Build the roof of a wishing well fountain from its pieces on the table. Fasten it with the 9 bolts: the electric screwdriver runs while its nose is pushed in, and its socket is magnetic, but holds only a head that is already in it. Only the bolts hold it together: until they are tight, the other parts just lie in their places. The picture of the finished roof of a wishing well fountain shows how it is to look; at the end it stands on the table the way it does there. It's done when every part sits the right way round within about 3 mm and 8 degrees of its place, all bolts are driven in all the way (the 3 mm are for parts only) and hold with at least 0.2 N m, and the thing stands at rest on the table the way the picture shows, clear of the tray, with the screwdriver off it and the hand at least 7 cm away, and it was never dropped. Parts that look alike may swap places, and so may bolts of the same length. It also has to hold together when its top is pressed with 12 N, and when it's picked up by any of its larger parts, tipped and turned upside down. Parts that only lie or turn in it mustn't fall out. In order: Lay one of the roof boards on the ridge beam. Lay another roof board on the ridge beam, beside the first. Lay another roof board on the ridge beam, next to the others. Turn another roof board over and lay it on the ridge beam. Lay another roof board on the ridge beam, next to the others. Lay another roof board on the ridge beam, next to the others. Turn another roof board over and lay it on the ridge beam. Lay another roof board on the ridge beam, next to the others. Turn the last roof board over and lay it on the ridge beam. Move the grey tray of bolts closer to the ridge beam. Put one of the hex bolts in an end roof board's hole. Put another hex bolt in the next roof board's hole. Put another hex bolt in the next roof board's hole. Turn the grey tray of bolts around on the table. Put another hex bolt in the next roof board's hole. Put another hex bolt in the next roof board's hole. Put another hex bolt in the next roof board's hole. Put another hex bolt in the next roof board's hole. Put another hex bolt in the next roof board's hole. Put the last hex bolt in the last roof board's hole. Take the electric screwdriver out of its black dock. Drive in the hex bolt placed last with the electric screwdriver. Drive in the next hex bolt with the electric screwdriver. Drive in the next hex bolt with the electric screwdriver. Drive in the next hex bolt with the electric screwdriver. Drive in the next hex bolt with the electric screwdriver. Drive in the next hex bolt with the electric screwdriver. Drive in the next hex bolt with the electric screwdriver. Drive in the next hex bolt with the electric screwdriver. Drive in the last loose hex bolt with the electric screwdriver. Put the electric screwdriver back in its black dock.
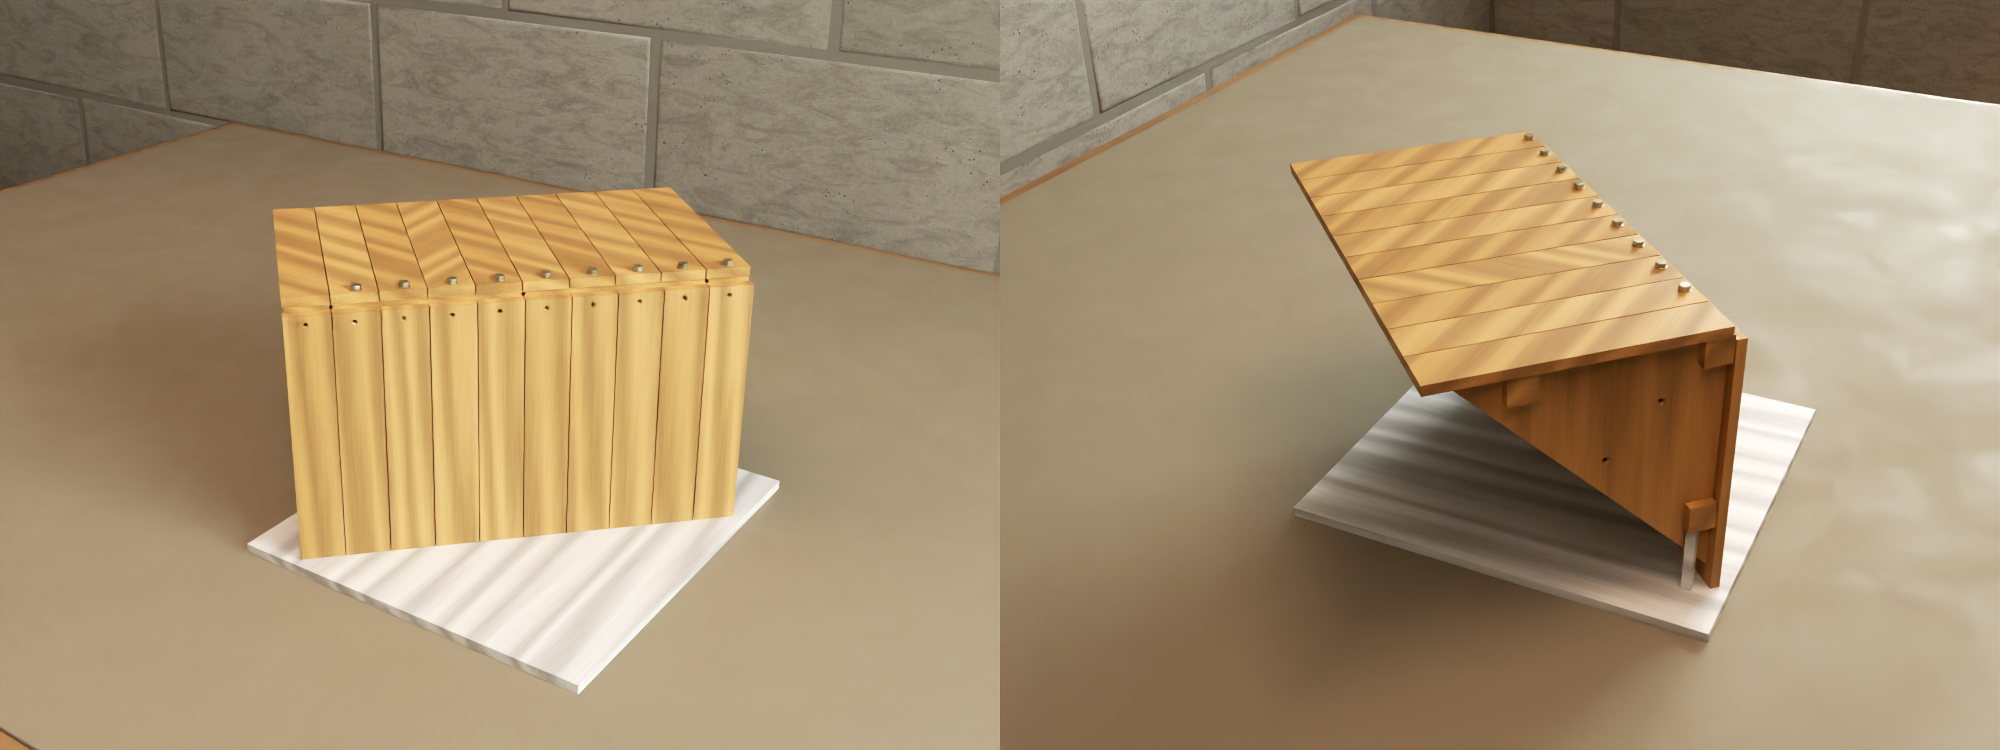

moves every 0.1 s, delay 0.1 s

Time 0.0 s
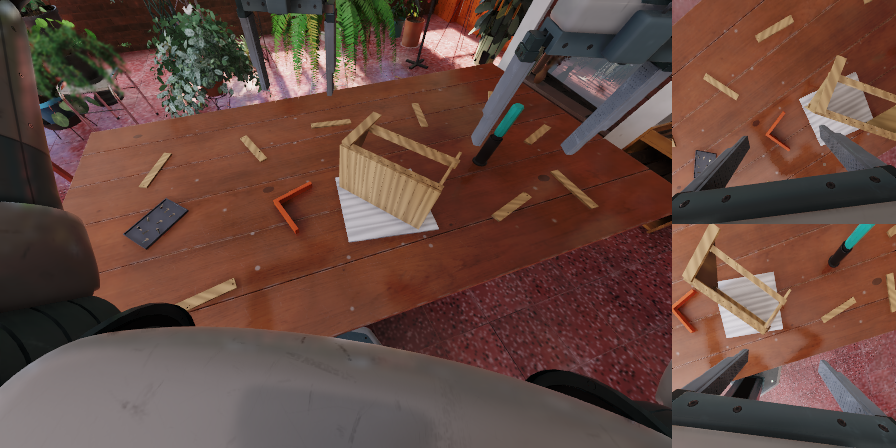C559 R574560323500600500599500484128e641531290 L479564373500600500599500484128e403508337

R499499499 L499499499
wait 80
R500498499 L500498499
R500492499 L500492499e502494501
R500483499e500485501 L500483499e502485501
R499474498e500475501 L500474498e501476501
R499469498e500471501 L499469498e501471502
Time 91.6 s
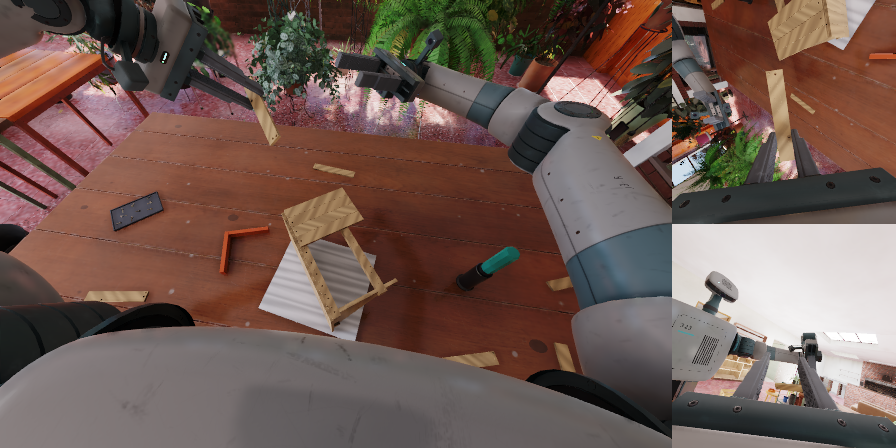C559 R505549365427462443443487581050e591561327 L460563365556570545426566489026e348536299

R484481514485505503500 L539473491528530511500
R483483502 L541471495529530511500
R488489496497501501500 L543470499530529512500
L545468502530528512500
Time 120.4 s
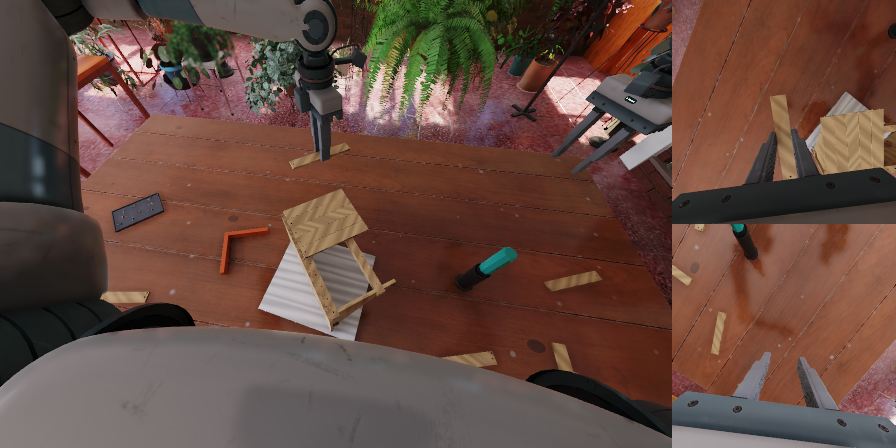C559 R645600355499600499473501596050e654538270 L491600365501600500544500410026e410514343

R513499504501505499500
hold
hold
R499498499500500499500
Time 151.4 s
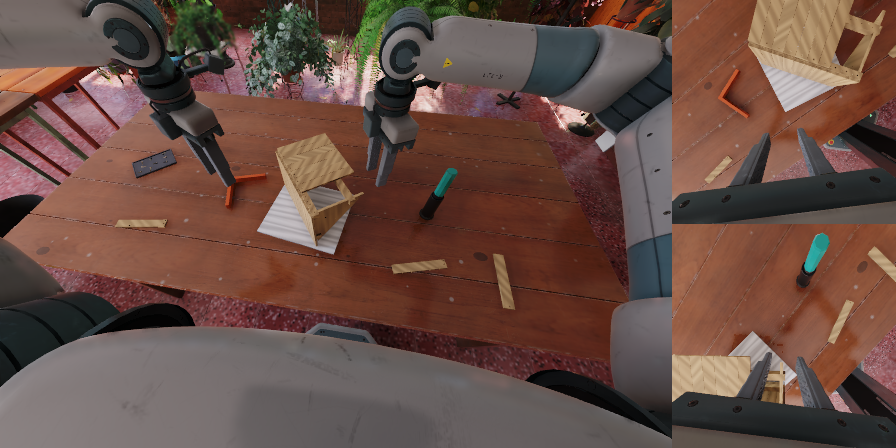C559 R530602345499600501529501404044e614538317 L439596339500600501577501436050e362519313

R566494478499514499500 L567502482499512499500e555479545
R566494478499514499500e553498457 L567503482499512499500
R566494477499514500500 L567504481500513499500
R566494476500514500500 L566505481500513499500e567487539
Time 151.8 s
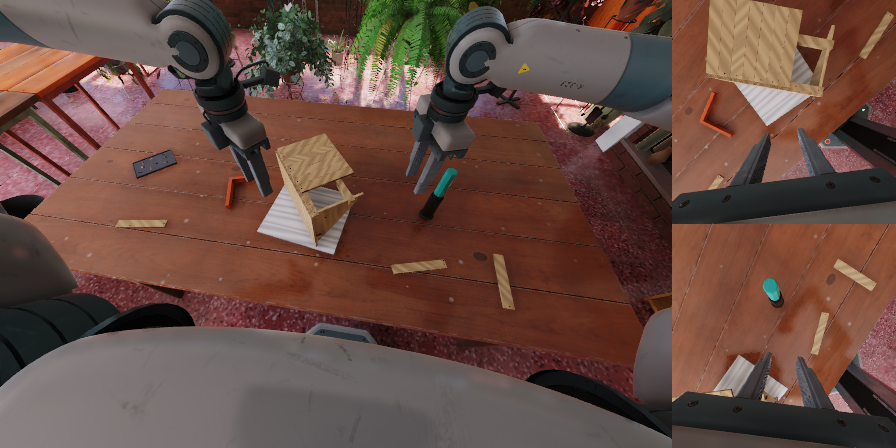C559 R552600338500600501512501401044e632537302 L462596333500600500567500426050e382511328

R565495477500515500500 L567507481500513499500
R565496477500515499500 L566511481500513499500
R565497477499514499500 L565514481500513499500
R564496478499514499500 L563517482500514499500e573505526
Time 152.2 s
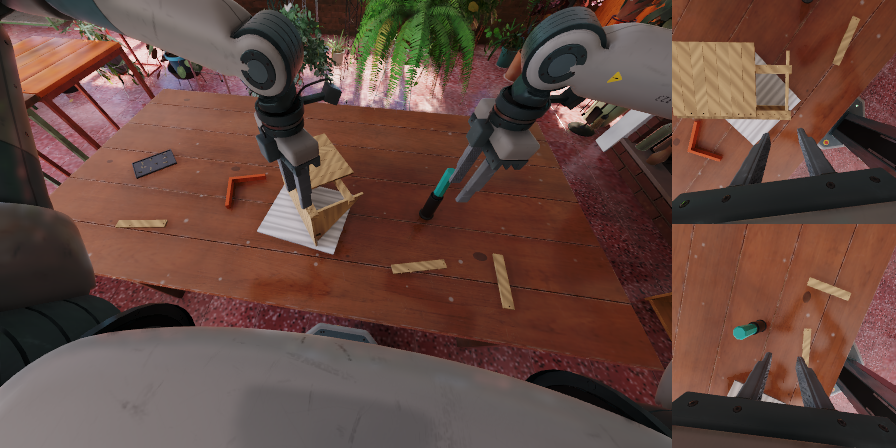C559 R571599331499600501497501400044e645538288 L481599328499600500557500418050e401509337

R563496477499513500500 L561520483500513499500
R563496477500513499500 L560523483500513499500
R563496477500512499500 L559526483500513499500e570517514
R561496479500511499500e520504444 L558528483500513499500
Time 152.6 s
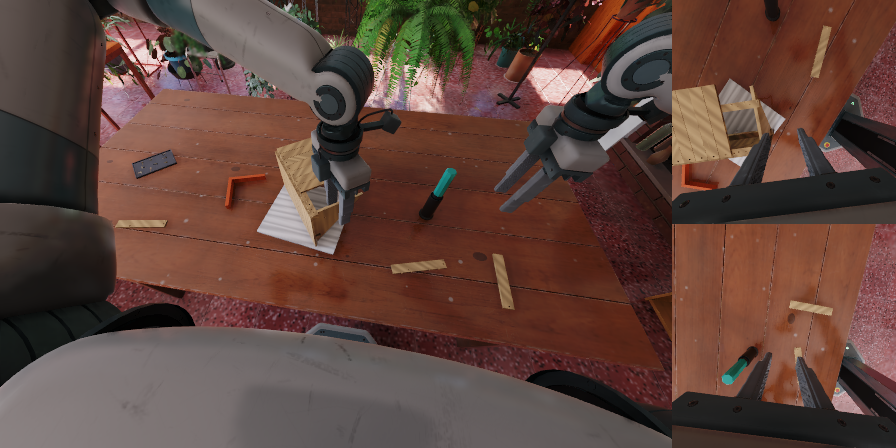C559 R596598322500600501479500402044e658541261 L505607321499600500541500409050e433512346

R559497479499510499500 L556531483500512499500
R554497480500509499500 L554534484500511499500
R548498482500507499500 L552537485500511499500
R539498486500505499500 L551540487500511499500
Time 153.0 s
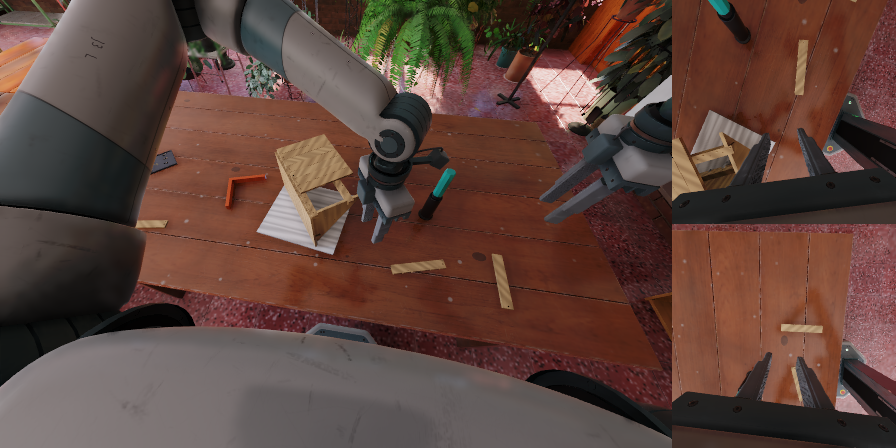C559 R616598315500600500468500405044e663544244 L524619315499600499528500404050e456522348

R530498489500503499500 L550542488500510499500
R519499493500502500500 L546545489501509499500
R509499496 L541546489501508499500e546537491
Re500500499 L533544491501506499500
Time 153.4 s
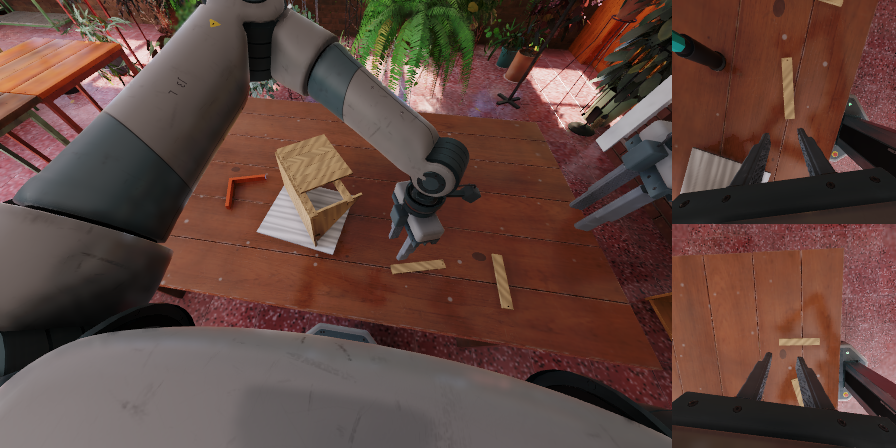C559 R626598312500600500464500407044e663545237 L540632312499600499517499401050e470531347

L525541493500505499500
L516534495
L509529496
L504520498501501499500
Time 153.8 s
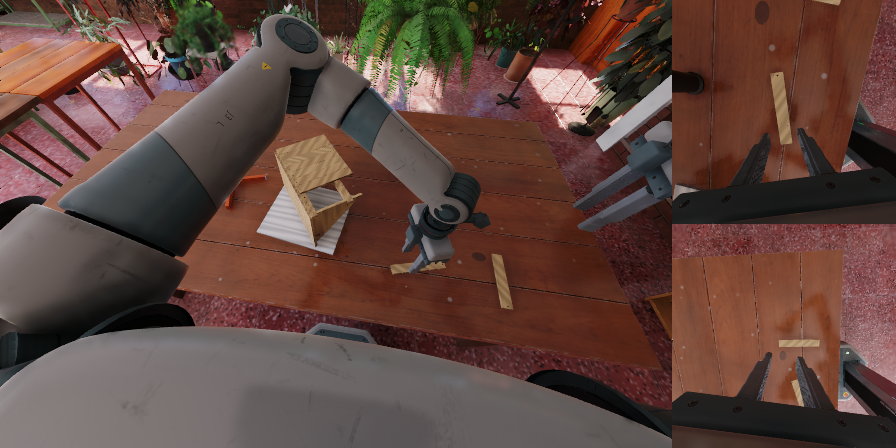C559 R626598312500600500464500407044e663545237 L550648309499600499511499401050e483544343

hold
hold
L499500500
hold
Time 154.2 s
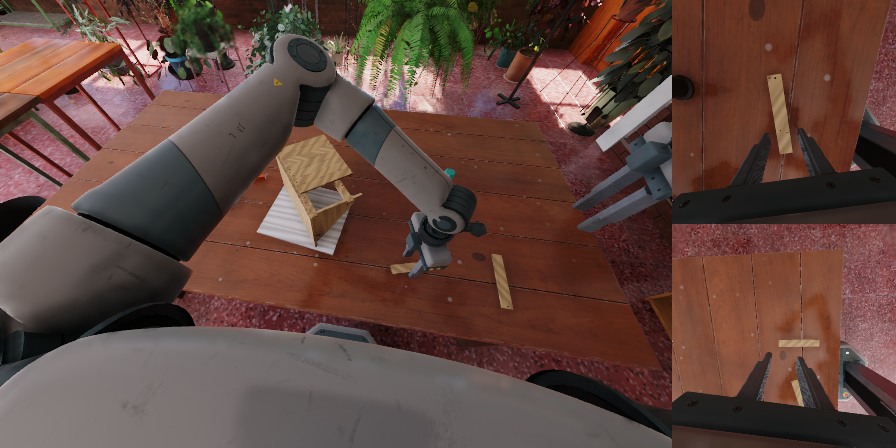C559 R626598312500600500464500407044e663545237 L551652308500600499510500400050e484546343

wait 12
L499502499500500499490
L498510500
L497517500
L497519500
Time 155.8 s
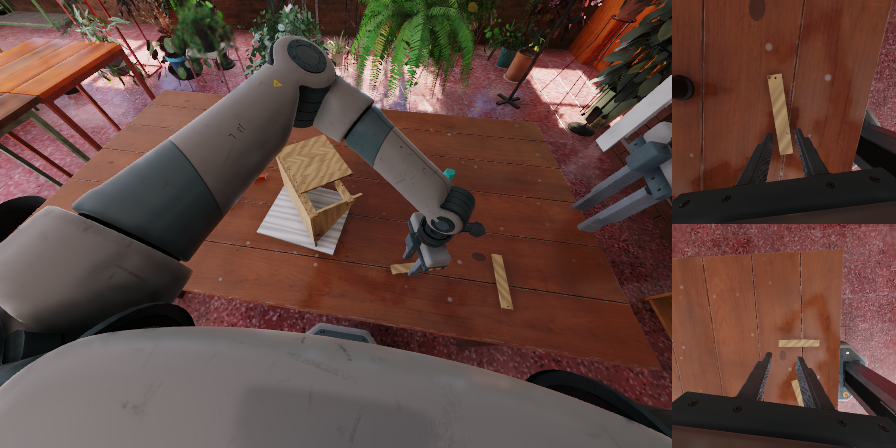C559 R626598312500600500464500407044e663545237 L551653309500600500510500400040e483547343

L498516499
hold
hold
L499500500
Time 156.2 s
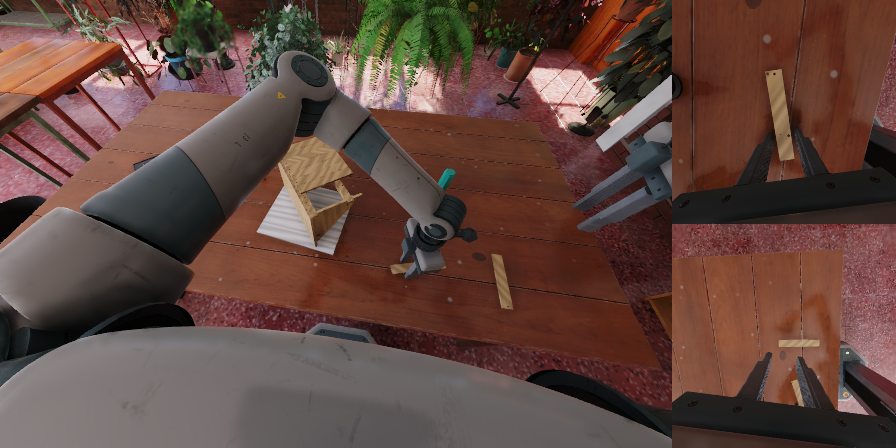C559 R626598312500600500464500407044e663545237 L550659309500600499510499400040e483551343

L499500500500500500460
hold
hold
L499499499
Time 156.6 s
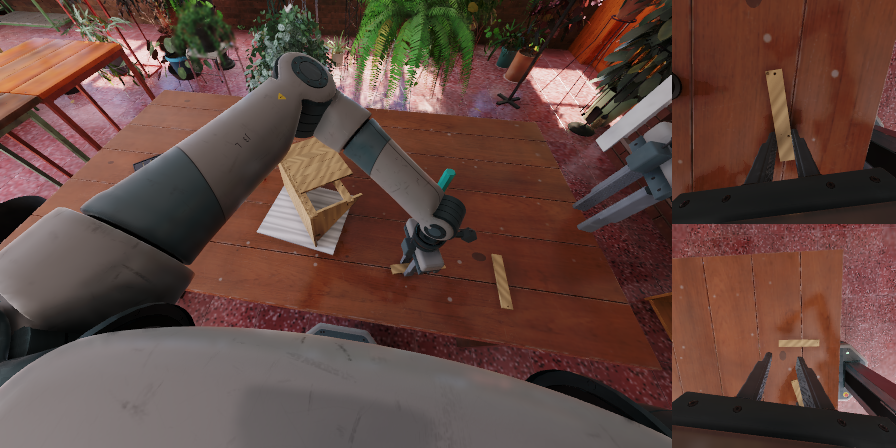C559 R626598312500600500464500407044e663545237 L551659309500600499510499400026e483552343

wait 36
R498498499500500500506 L499498499
R494492503500499502500 L499489500
R488483508501497504500 L500478502501499499500
R479472515503495509500 L503462507504497494500e492471503
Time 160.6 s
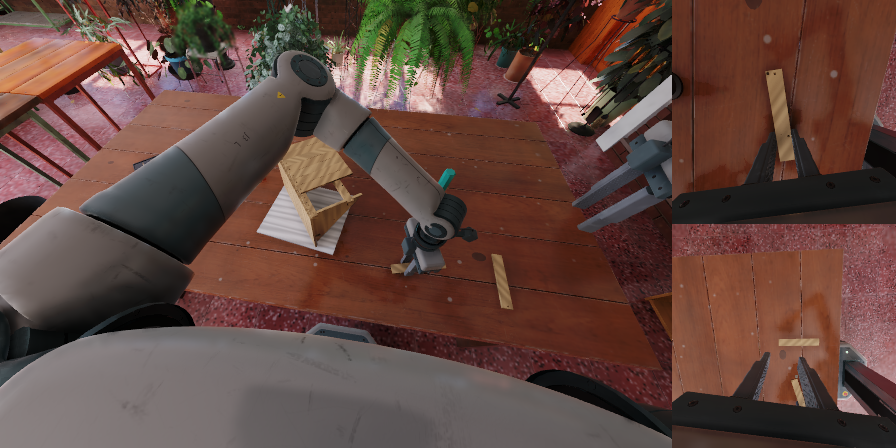C559 R625596313498600500465500406050e663544238 L551656309501600500510500401026e483550344

R471463521505492514500 L507451512509495488500
R464455525506489520500 L511443517514492480500
R460451526506487524500 L513440520518489473500
R458449526506485528500 L514439521518488467500
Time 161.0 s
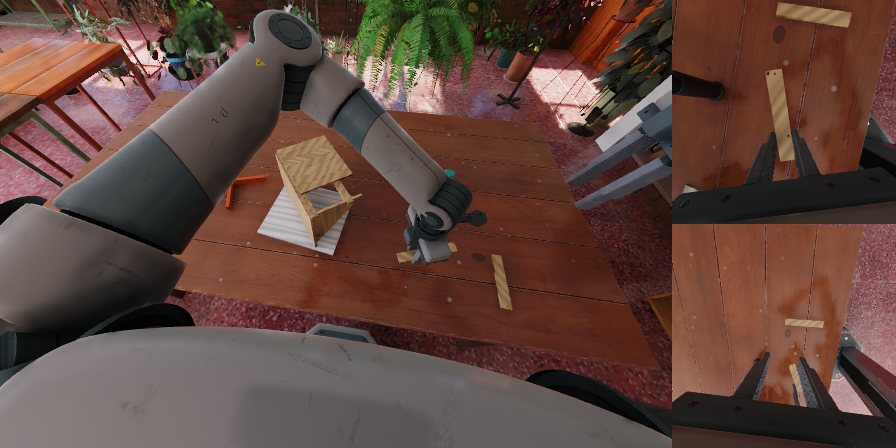C559 R614583321477597505476499403050e662542244 L554639315520597515520511403026e476537346

R456448526505484530500 L514441521518489464500
R455447525504484532500 L514443520516490462500
R455447524502484532500e490497534 L514444519515491461500e463528512
R454448523501484531500 L514444519513492459500
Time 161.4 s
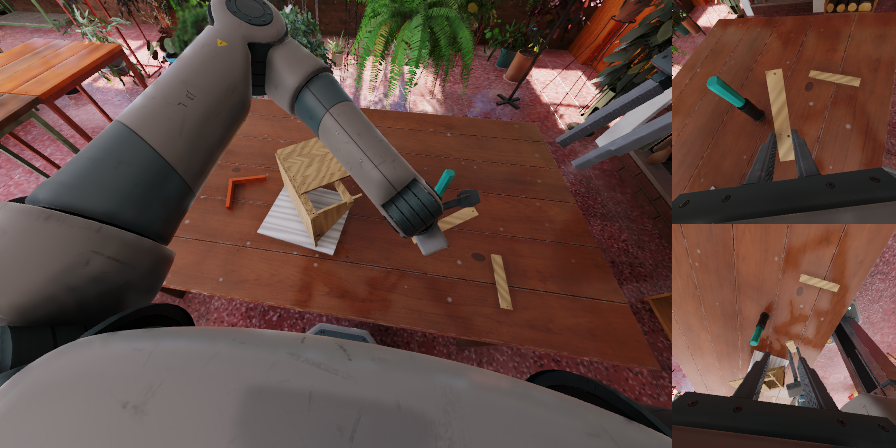C559 R602568329447585503493499400050e661541250 L559622321550580534536517408026e467536349

R454449522500485530500 L513444518512494458500e462549509
R454452520499486527500e483500545 L512443517511497457500
R455457518498488523500 L511442516511500457500
R458465514497491517500 L509441516511503457500e456560500
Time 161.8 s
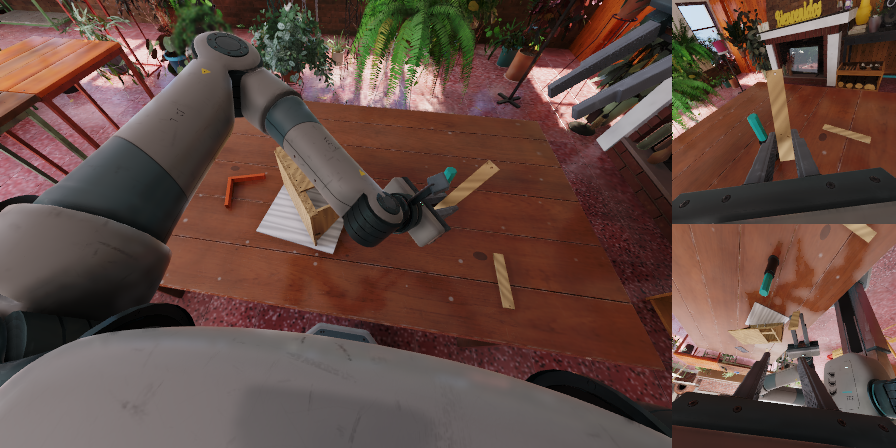C559 R585547338421560490513500401050e655538268 L564599328581537546548506412026e450552352

R462475510498494512500e486500530 L507440516512505458500e456559496
R469486505499497508500 L507437517512508458500e457554493
R475494501 L506434516513512460500e461549490
R484500499 L506437515514514464500e468540490
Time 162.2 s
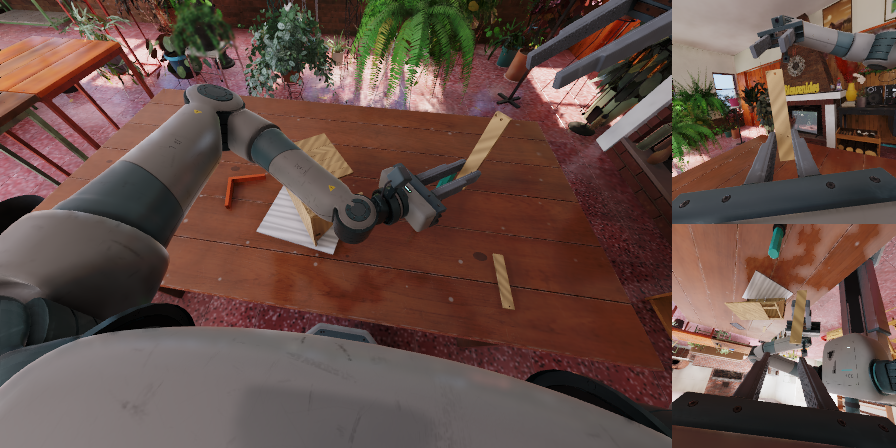C559 R575541341415551484518500402050e652538274 L568580333590495543542495410026e440566351

L505440515514515470500
R497499499500500500500 L504447514512513477500e487518494
L504456512510511484500
L503466510507508489500
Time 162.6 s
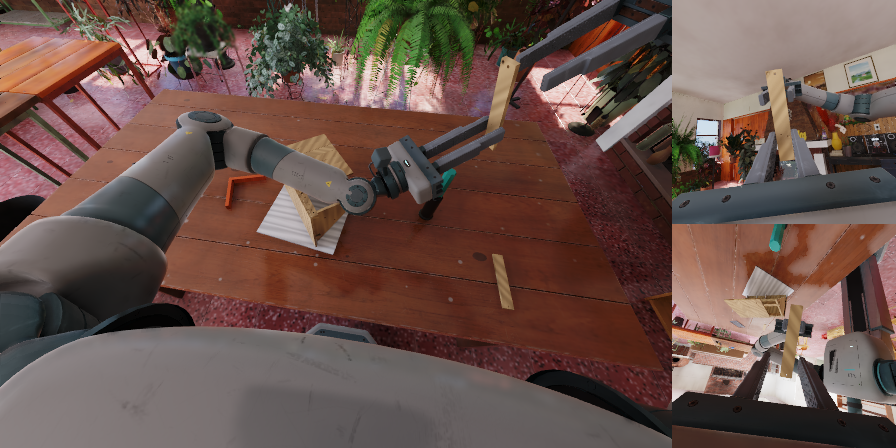C559 R572542341415550484518500402050e652539275 L570558338587457522523497403026e431577349

L502474508505506493500e501498501
L500484505503503496500
hold
hold
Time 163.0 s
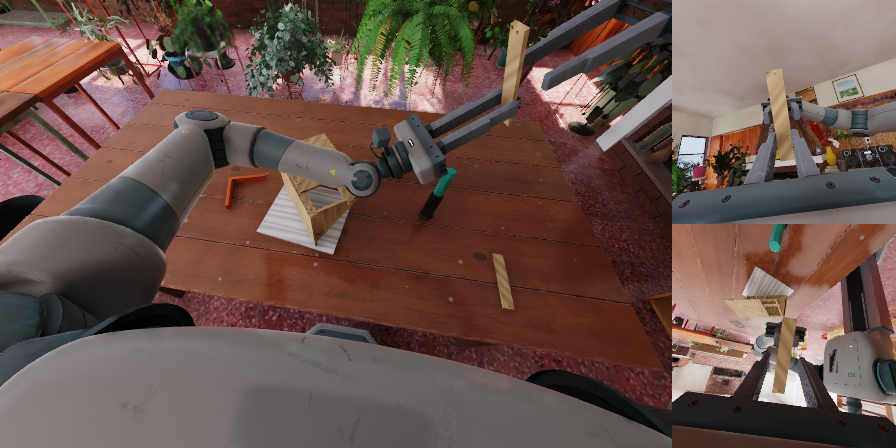C559 R572542341415550484518500402050e652539275 L571551341585450516518500402026e431576349

L499498499
hold
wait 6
R498499499500500500490
R493503498
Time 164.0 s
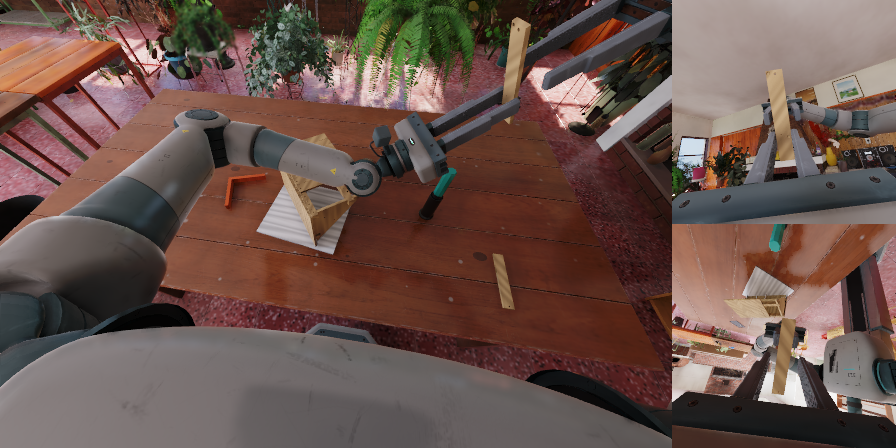C559 R572542341415550484518500402048e652539275 L571551341585450516518500402026e431576349

R487507497
R485508496
R486507496
R490504497500500499500
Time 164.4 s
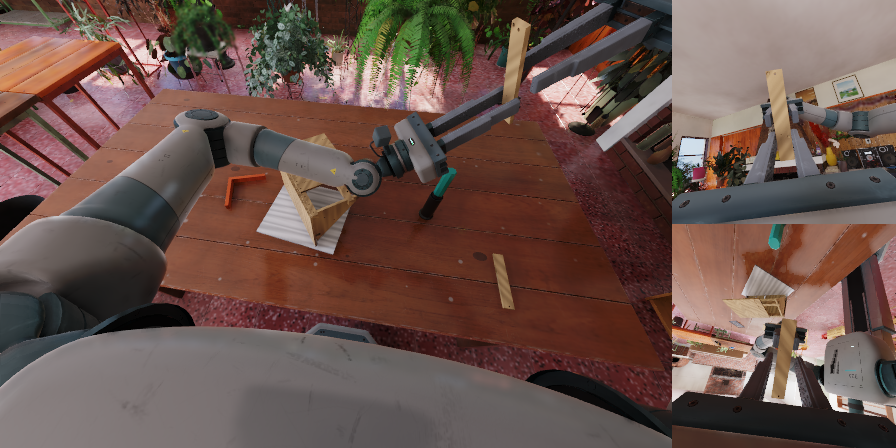C559 R569544340415550484519500402040e652540275 L571551341585450516518500402026e431576349

hold
hold
hold
hold
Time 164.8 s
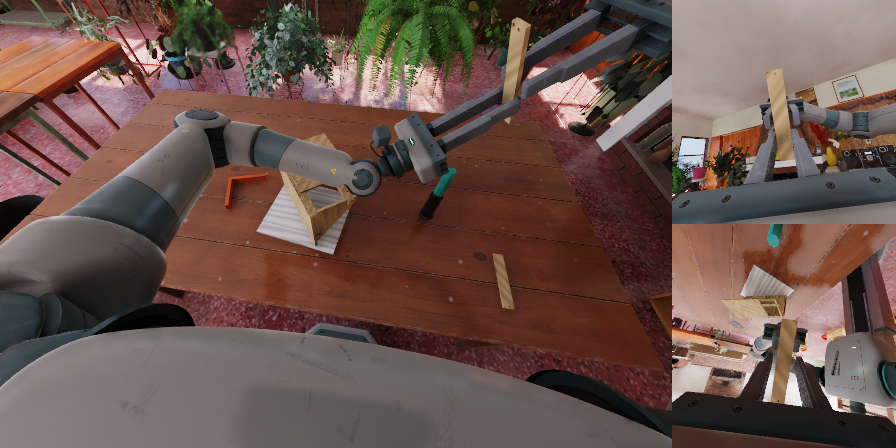C559 R567545340415551484519500402040e652540276 L571551341585450516518500402026e431576349

hold
hold
hold
R498499499
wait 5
R499499499500500500460
hold
hold
hold
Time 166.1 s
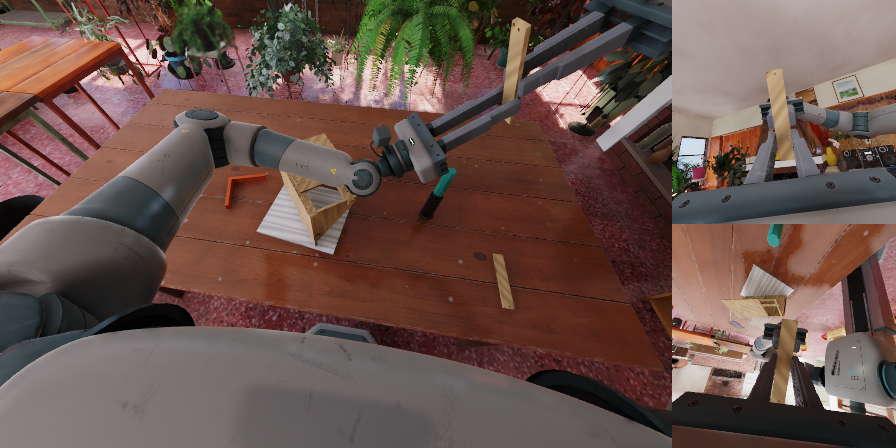C559 R567545340415550484519500402026e652540276 L571551341585450516518500402026e431576349

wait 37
L498499499500500500516
hold
hold
hold
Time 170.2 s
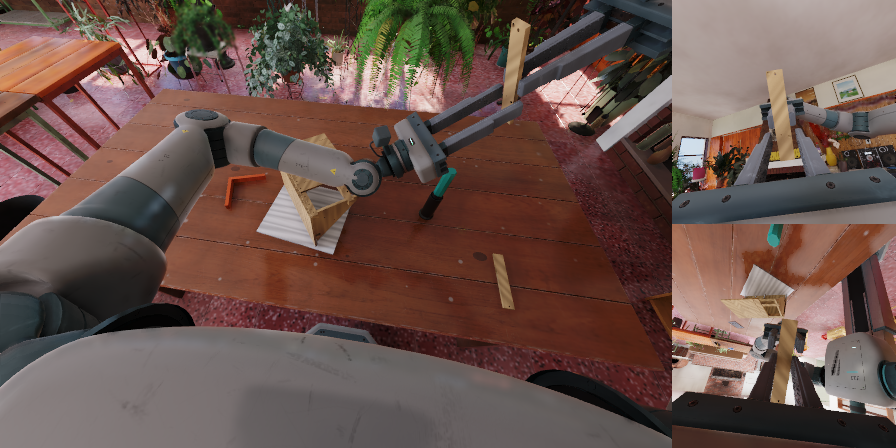C559 R567545340415551484519500402026e652540276 L571551341585450516518500402042e431576349

L498499498500500500508
L494502498
L490504497
L486506497
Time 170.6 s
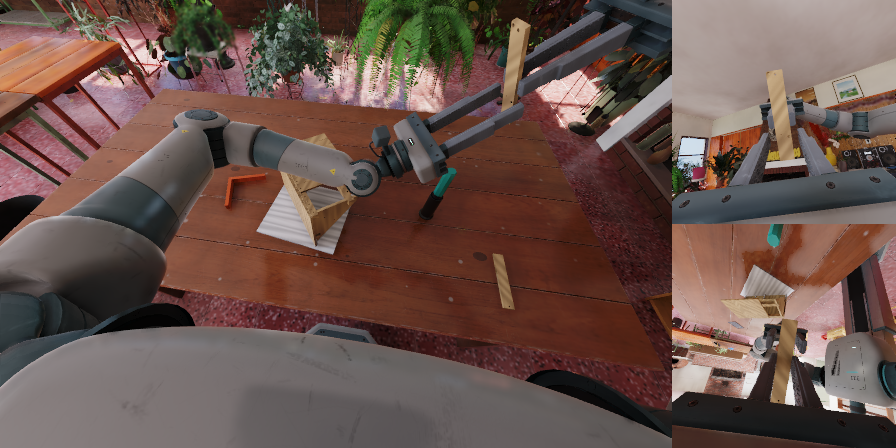C559 R567545340415551484519500402026e652540276 L570552341585450516518500402050e430577349

L483507497
L479510501500499501500e480503496
L473513508500497502500
L465515521499493506500e463491495
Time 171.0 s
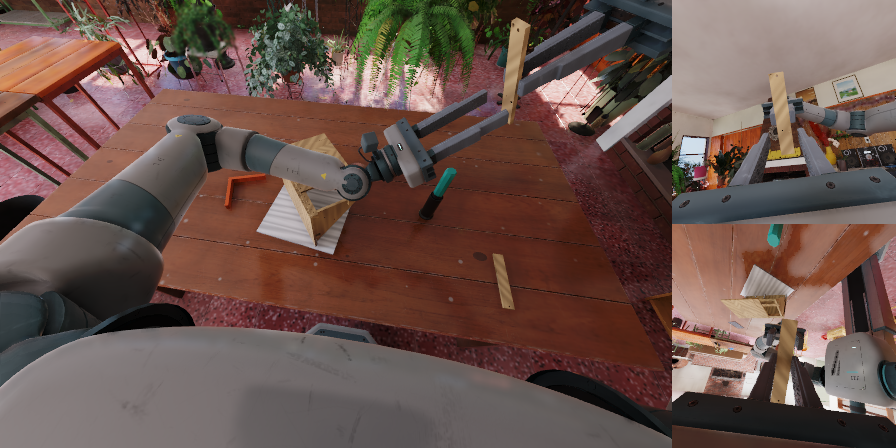C559 R567545340415551484519500402026e652540276 L564555341586451517519500402050e423578347

R496501499 L457516534497488510500
R491505501 L451516542496484514500e450471494
R483511503500499498500 L449517546494482516500
R471520505501498494500 L447517548492479518500e456457493
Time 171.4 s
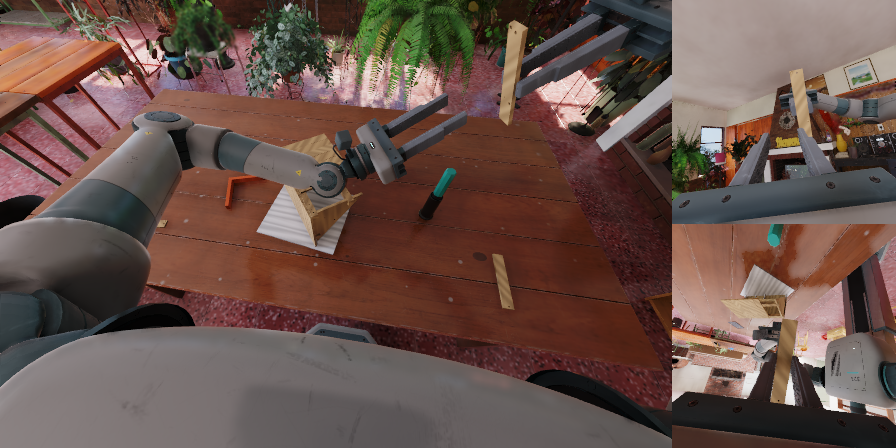C559 R566546340415551484519500402026e651541277 L550561353588462530533500406050e407571345

R460528506502497490500 L445518548490477519500e462451493
R453535506504496486500 L442518546488475519500e468447493
R450539506505496483500 L439519543486474520500
R451541505506495480500 L435519540483473519500e480446492
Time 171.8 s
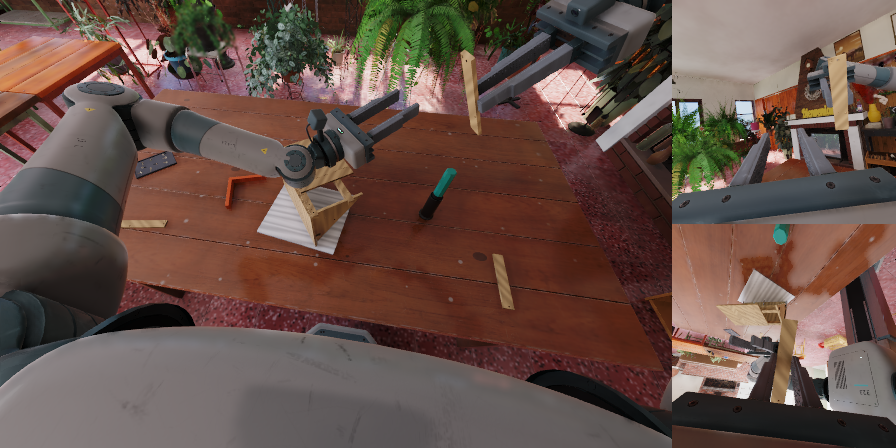C559 R555555342421559482522499402026e647540283 L535567367583483553553499416050e397559344

R452542504506495478500 L433520535481471519500
R453541504507494477500 L430520531479470518500e491447492
R453542504508494477500 L428522524477469517500
R454541505509494476500e448482542 L425520517474469515500e496453490
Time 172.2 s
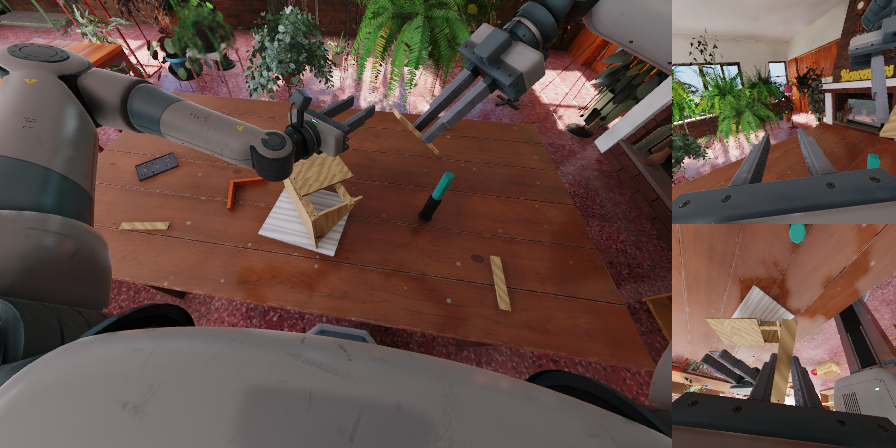C559 R539573345440577481528499404026e637537297 L513577381562513577578499437050e390544341

R454539506510494476500 L424518509473468513500
R455540505510494477500 L423517501472468511500e495460488
R455540505510494478500 L424517494471468508500
R456541506510494479500e429485535 L425516489470468505500e489473485
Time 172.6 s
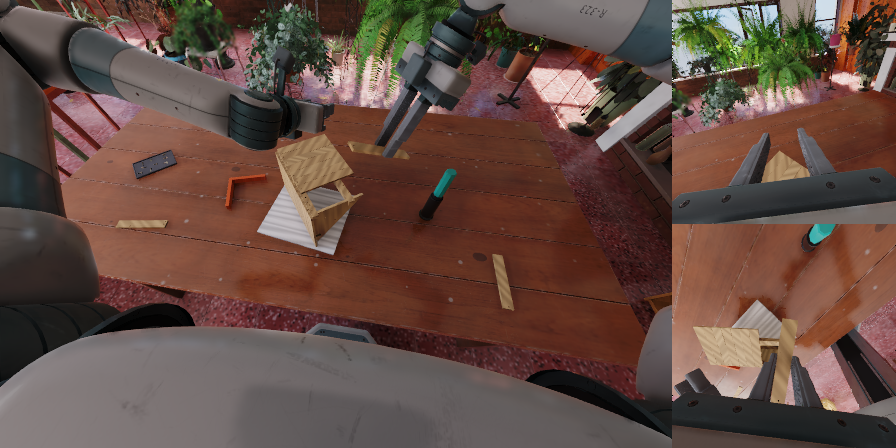C559 R521586347468594487536499407026e613527315 L484582386523549584597499474050e386525335

R456541506510495480500 L427515484470468502500
R458539505509495483500 L429514479470468500500
R462537504508496486500 L431514474471469497500e475495480
R469533503506497490500 L434513471473470494500
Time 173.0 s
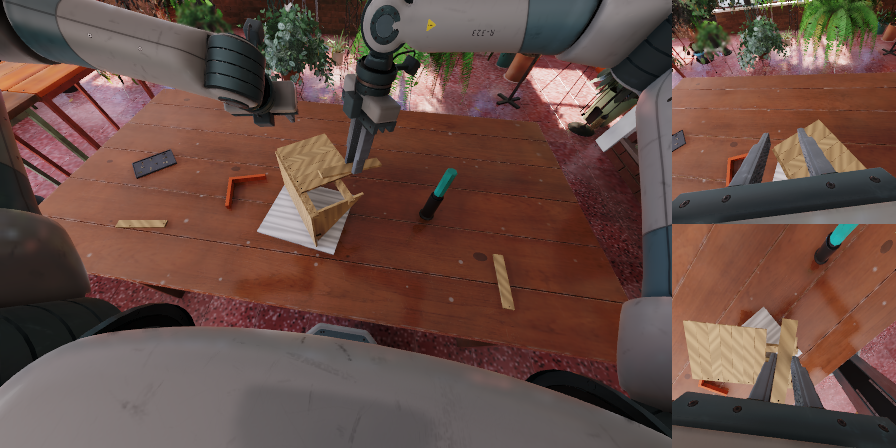C559 R506600350492600495542499409026e589523325 L458587381493576565599499511050e379520329

R476529502504498493500 L437513468474471492500
R484524501 L438511466476472491500
R490518500 L440510465478473490500
R496511499501500500500 L441509464480474489500
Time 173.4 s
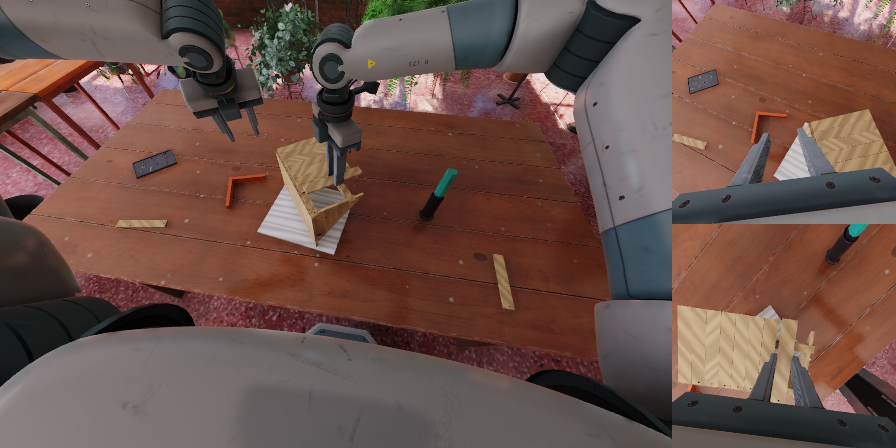C559 R498610351500600499544499410026e578527329 L436592371484593535590499544050e365524318

L443508463482476488500e458520455
L446507463485479489500
L450506465487482490500
L457506468490486491500
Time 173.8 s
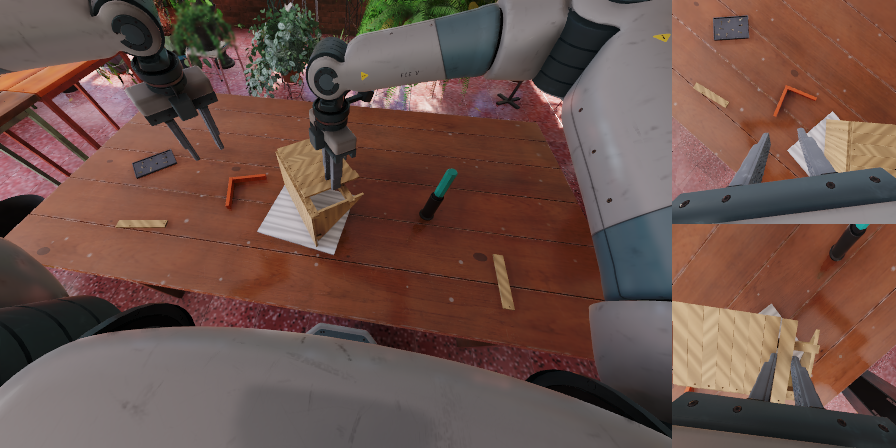C559 R498612351500600500544500410026e578528329 L416595359491599511574499567050e350531301

L464504474492489493500
L472503479495492495500
L480502485497494497500
R501499499 L489501491
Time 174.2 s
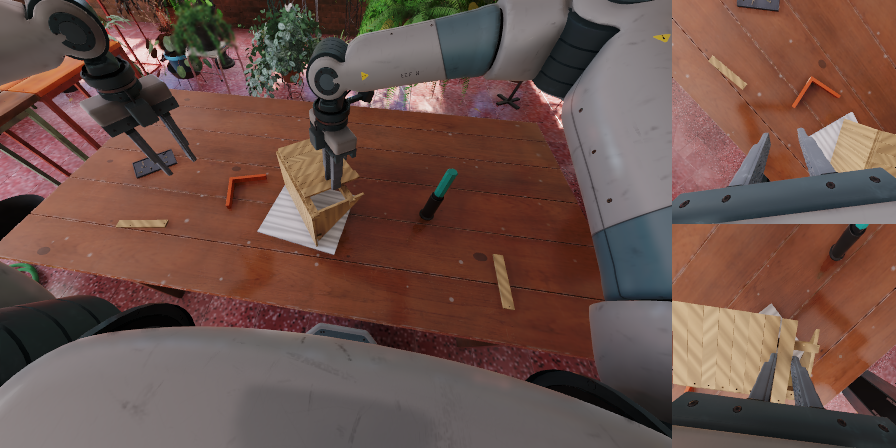C559 R498612351500600500544500410026e578528329 L404597351499600502565499576050e343538290

hold
L499499498499500500500
hold
hold
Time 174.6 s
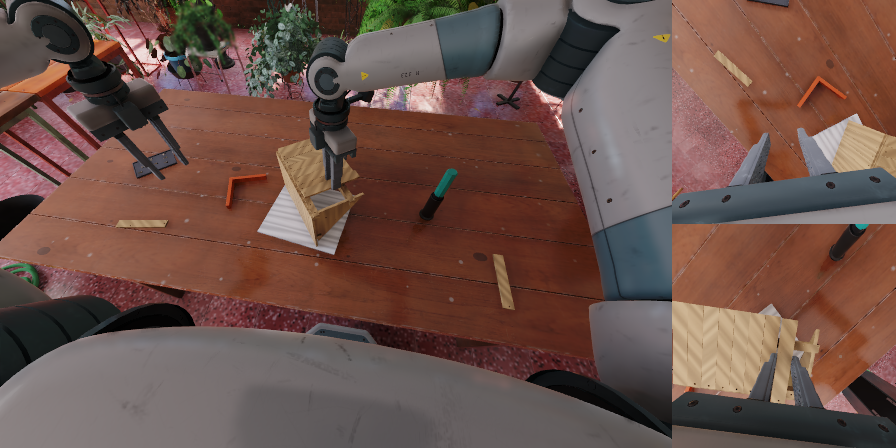C559 R498612351500600500544500410026e578528329 L401598349500600500564500577050e342538289

hold
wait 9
R501500499
R501502499
R501504499
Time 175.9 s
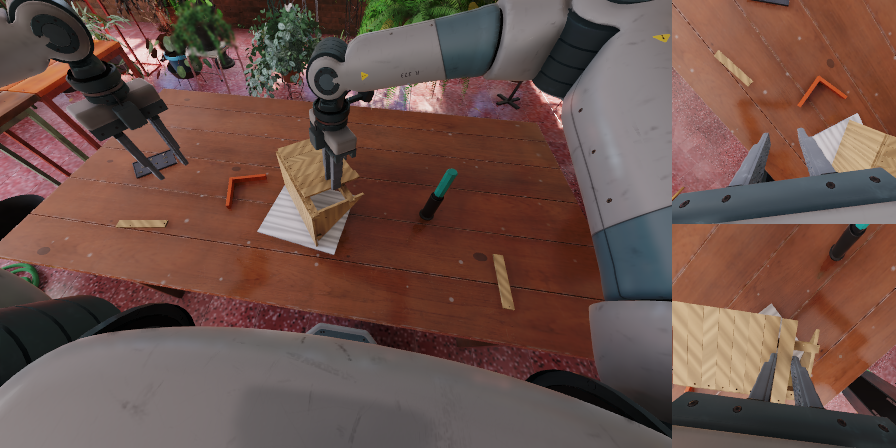C559 R498612351500600500544500410026e578528329 L401598349500600500564500577050e342538289

R501504500
R501503500
R500503500
hold
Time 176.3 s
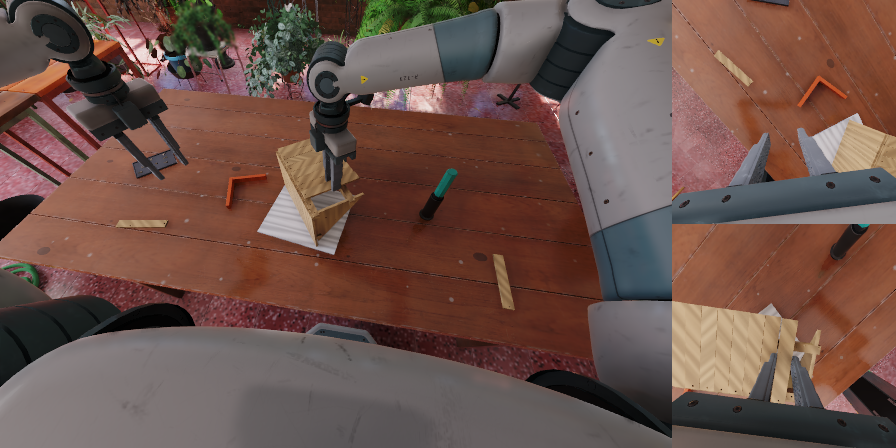C559 R498614351500600500544500410026e578529329 L401598349500600500564500577050e342538289

R500502500
hold
hold
hold
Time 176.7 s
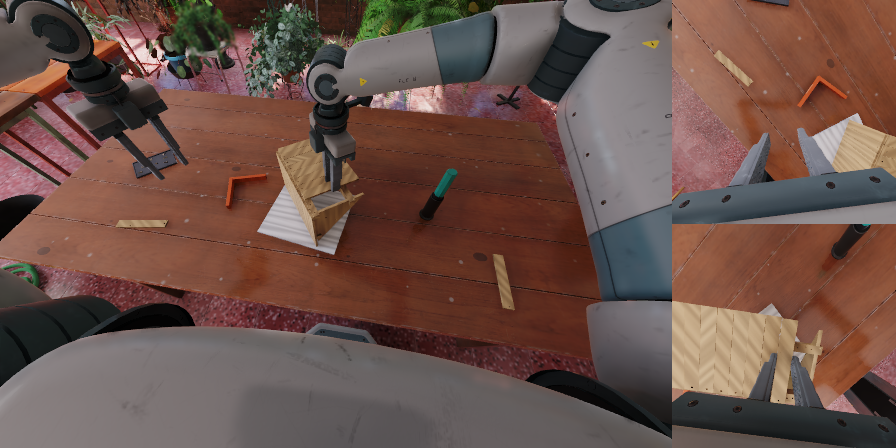C559 R497615352500600500544500410026e578529330 L401598349500600500564500577050e342538289

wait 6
R502499499
R503499499
hold
hold
hold
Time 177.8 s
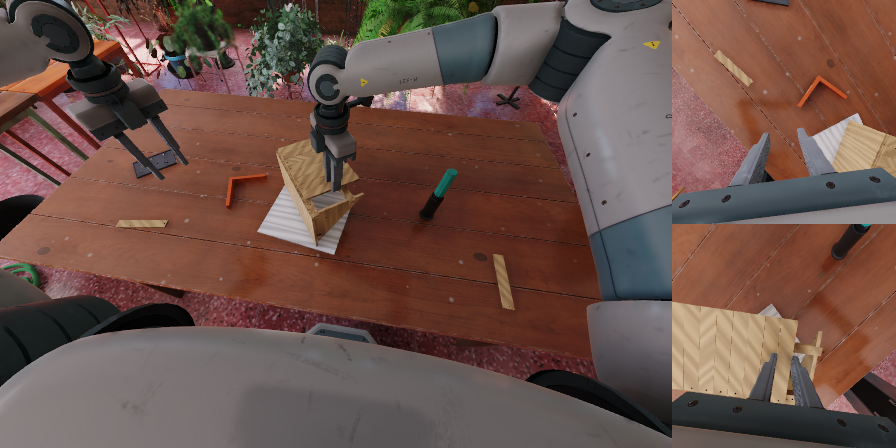C559 R498615352500600500544500410026e578529329 L401598349500600500564500577050e342538289

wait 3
R501499499500499500514
R501499499500499500504
hold
R501497499
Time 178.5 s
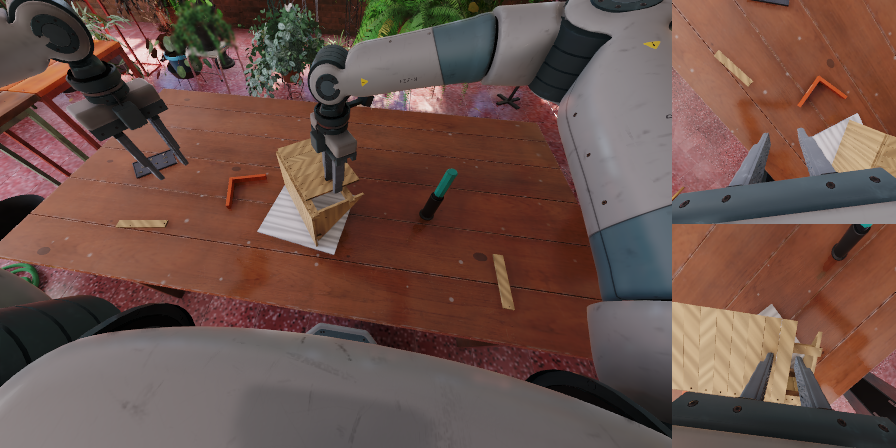C559 R498615352500600500545500410030e578529329 L401598349500600500564500577050e342538289

R501495499
R501494499
R500494499500500500514
R500495499
